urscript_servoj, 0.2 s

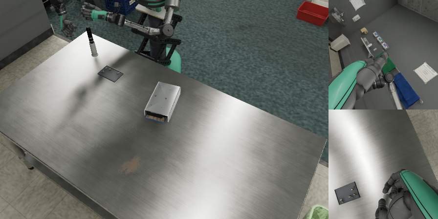R joints 99 26 -63 43 91 -89 75, 693 -151 209, -21 82 -53, 53 -36 -77, 5, tips 18 33 106, 18 62 108, 6 44 74, -10 40 66, -21 39 60. L joints 66 20 -37 90 108 -31 42, 592 -80 388, -26 -95 18, -96 24 -13, 0, tips 64 -96 80, 23 -80 105, 5 -84 111, -14 -78 105, -32 -69 91. Torso joints 171. Base. Camera 1688 1212 1349, -53 -35 -77, -55 83 -1
servoj([1.7294, 0.4497, -1.0963, 0.7446, 1.5935, -1.5527, 1.3008]) # right
rq_move(241) # right
set_thumb([0.018, 0.033, 0.106]) # right
set_index([0.018, 0.062, 0.108]) # right
set_middle([0.006, 0.044, 0.074]) # right
set_ring([-0.010, 0.040, 0.066]) # right
set_little([-0.021, 0.039, 0.060]) # right
servoj([1.1486, 0.3445, -0.6422, 1.5710, 1.8806, -0.5369, 0.7292]) # left
rq_move(255) # left
set_thumb([0.064, -0.096, 0.080]) # left
set_index([0.023, -0.080, 0.105]) # left
set_middle([0.005, -0.084, 0.111]) # left
set_ring([-0.014, -0.078, 0.105]) # left
set_little([-0.032, -0.069, 0.091]) # left
set_torso([0.171])
set_base([0.000, 0.000, 0.0000])

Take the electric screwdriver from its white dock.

servoj([1.7310, 0.4453, -1.0979, 0.7426, 1.5920, -1.5531, 1.3035]) # right
rq_move(240) # right
servoj([1.1444, 0.3461, -0.6363, 1.5719, 1.8864, -0.5402, 0.7243]) # left
set_base([0.000, -0.024, -0.0004])
